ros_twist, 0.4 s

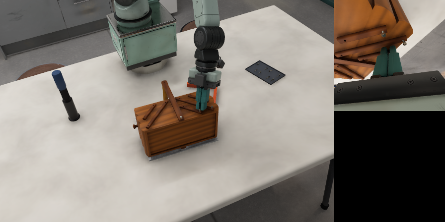R 556 13 176, 32 -28 -90, 77 63 8, 6. Camera 1240 -337 920, -67 22 -70, 39 92 -8

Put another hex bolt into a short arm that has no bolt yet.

twist: {linear: {x: 0.000, y: 0.000, z: -0.010}, angular: {x: 0.00, y: 0.00, z: 0.00}}
gripper: {position: 0.000}
